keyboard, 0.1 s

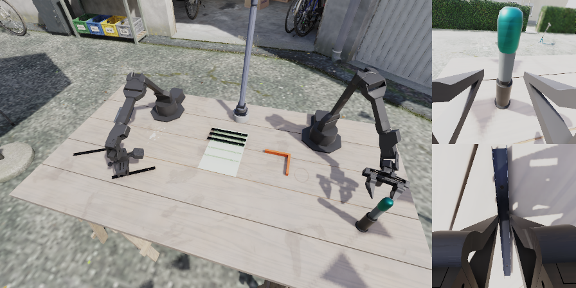R -469 909 661, 0 100 0, -26 0 96, 14. L 594 779 425, -46 25 -85, -88 -1 48, 55. Camera 1683, -2 73 68, 100 3 0

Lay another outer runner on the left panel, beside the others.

R> d1 r5 x2
